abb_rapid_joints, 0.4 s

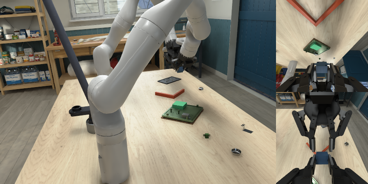R joints 15 43 -35 91 -29 25 77, 461 182 958, 0 71 -71, 100 0 0, 31. L joints 21 40 58 110 -64 93 -27, 461 236 958, 0 -69 -72, 100 0 0, 41. Camera 71 -945 1265, 12 93 -34, 99 -16 -7
T_ROB_R: MoveAbsJ [15.1,43.1,-35.1,91.5,-29.0,25.0,77.4], vmax, fine, tool0;
T_ROB_R: g_MoveTo 30.8;
T_ROB_L: MoveAbsJ [21.2,39.6,57.9,109.8,-64.0,93.0,-26.7], vmax, fine, tool0;
T_ROB_L: g_MoveTo 40.8;

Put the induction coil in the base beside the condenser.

T_ROB_R: MoveAbsJ [18.8,39.0,-27.6,92.3,-27.3,29.9,68.7], vmax, fine, tool0;
T_ROB_R: g_MoveTo 21.9;
T_ROB_L: MoveAbsJ [30.0,35.8,65.4,106.7,-56.9,87.9,-34.9], vmax, fine, tool0;
